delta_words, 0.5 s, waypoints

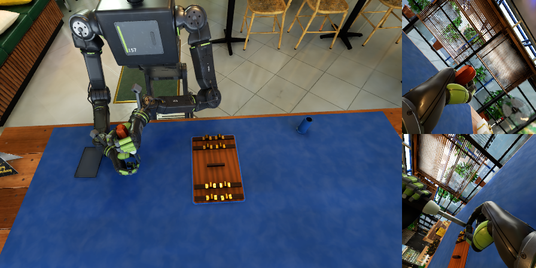R -246 699 312, 100 -7 -3, -3 0 -100, 0, tips 18 40 106, 19 51 108, 7 44 64, -10 43 57, -22 41 52. L -299 521 289, -78 -11 -62, -63 15 77, 0, tips 35 -64 102, 20 -37 68, 5 -36 68, -9 -32 63, -22 -31 61. Base. Camera 824, -2 85 53, 100 2 0

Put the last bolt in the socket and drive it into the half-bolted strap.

R right 1t500504498i500496497m500500500r500500501l501500501 L right 3 up 1 near 2 ccw 4t499498499i501489492m499490491r498488491l500490485 B500500500
